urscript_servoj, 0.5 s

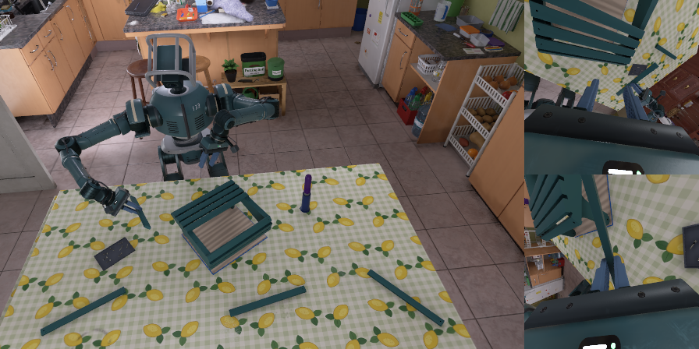R joints 78 74 -81 97 -55 69 -6, 456 -286 167, 8 66 -75, 38 -71 -59, 10. L joints 109 28 -81 82 -63 85 86, 488 34 370, 3 -45 -89, 43 -80 42, 44. Torso joints 343. Base. Camera 1522 -50 1283, -69 21 -70, 31 95 -2
servoj([1.3537, 1.2866, -1.4160, 1.6869, -0.9683, 1.1971, -0.1064]) # right
rq_move(232) # right
servoj([1.9003, 0.4893, -1.4200, 1.4358, -1.0926, 1.4875, 1.4944]) # left
rq_move(152) # left
set_torso([0.343])
set_base([0.000, 0.000, 0.0000])

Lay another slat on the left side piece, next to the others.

servoj([1.3525, 1.1654, -1.3906, 1.8030, -0.8111, 0.9491, -0.1383]) # right
rq_move(255) # right
servoj([1.9979, 0.4154, -1.5258, 1.7352, -1.5760, 1.2412, 1.5359]) # left
set_torso([0.340])
